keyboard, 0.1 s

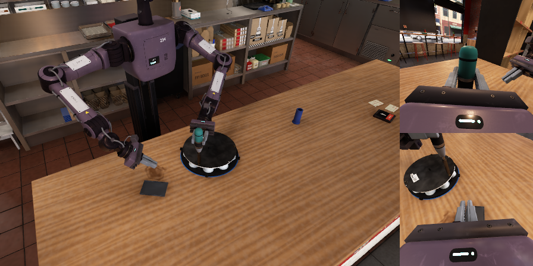R -197 787 737, 76 65 4, 3 2 -100, 5. L -5 712 804, -19 1 -98, -98 0 19, 36. Base. Camera 928, 0 64 77, 100 0 0

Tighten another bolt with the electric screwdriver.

R> z3 L> f2 w1 x35
